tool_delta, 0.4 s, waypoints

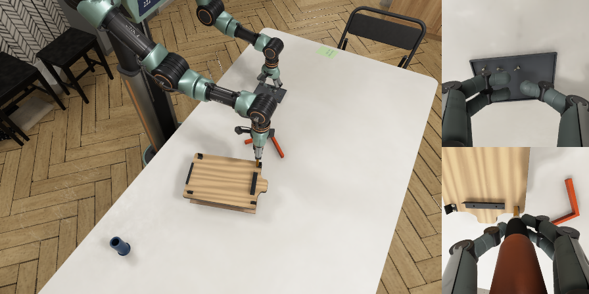R 89 887 572, 0 100 2, 11 -2 99, 18, tips 0 -18 145, 12 16 146, -12 18 146. L 180 1038 1033, 0 100 0, -81 -1 58, 11, tips 0 15 129, 12 -14 130, -12 -13 131. Base. Camera 1088, -4 83 56, 100 5 0

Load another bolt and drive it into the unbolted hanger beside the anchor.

R500498500500500500486t500532483i500475488m500473487 L500500500500500500499t500499500i500500500m500500500 B500500500
